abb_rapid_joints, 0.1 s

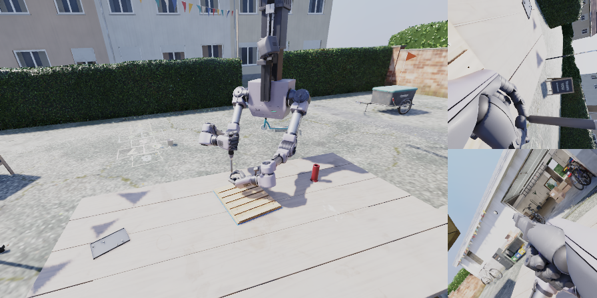R joints 37 -8 86 88 -91 32, 526 49 336, -67 74 3, 74 66 6, 0, tips 65 95 80, 21 35 64, 5 32 59, -11 29 55, -27 39 68. L joints 30 -2 68 75 -82 42, 571 -3 125, -37 -92 15, -74 39 54, 0, tips 15 -42 108, 21 -52 109, 5 -44 67, -12 -41 60, -27 -39 54. Torso joints 407. Base. Camera 1429 536 734, -76 -51 -41, -54 84 -5
T_ROB_R: MoveAbsJ [37.3,-7.5,86.1,88.2,-91.4,31.9], vmax, fine, tool0;
T_ROB_R: g_MoveTo 0.0;
T_ROB_R: Set_thumb [65.3,95.3,79.9];
T_ROB_R: Set_index [21.0,34.6,63.7];
T_ROB_R: Set_middle [5.0,31.5,58.6];
T_ROB_R: Set_ring [-10.6,29.4,54.9];
T_ROB_R: Set_little [-27.1,38.7,68.0];
T_ROB_L: MoveAbsJ [30.3,-2.3,67.7,74.8,-82.4,42.1], vmax, fine, tool0;
T_ROB_L: g_MoveTo 0.0;
T_ROB_L: Set_thumb [14.8,-42.1,107.8];
T_ROB_L: Set_index [21.3,-51.6,109.5];
T_ROB_L: Set_middle [5.0,-44.3,67.2];
T_ROB_L: Set_ring [-11.5,-41.0,59.9];
T_ROB_L: Set_little [-27.3,-38.5,54.1];
Set_torso [406.7];
Set_base [0.0,0.0,0.0];

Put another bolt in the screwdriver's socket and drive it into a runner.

T_ROB_R: MoveAbsJ [37.4,-7.6,86.1,88.0,-91.6,31.8], vmax, fine, tool0;
T_ROB_R: Set_thumb [64.4,95.8,79.9];
T_ROB_R: Set_index [21.0,37.1,61.0];
T_ROB_R: Set_middle [5.0,35.7,56.4];
T_ROB_R: Set_ring [-10.6,30.5,52.1];
T_ROB_R: Set_little [-27.3,39.8,67.2];
T_ROB_L: MoveAbsJ [30.2,-2.3,68.3,74.8,-82.5,42.5], vmax, fine, tool0;
T_ROB_L: Set_thumb [16.1,-45.3,105.9];
T_ROB_L: Set_index [21.3,-48.0,107.4];
T_ROB_L: Set_middle [5.0,-44.3,66.7];
T_ROB_L: Set_ring [-11.5,-41.4,59.6];
T_ROB_L: Set_little [-27.3,-38.6,54.3];
Set_base [0.1,0.0,0.0];
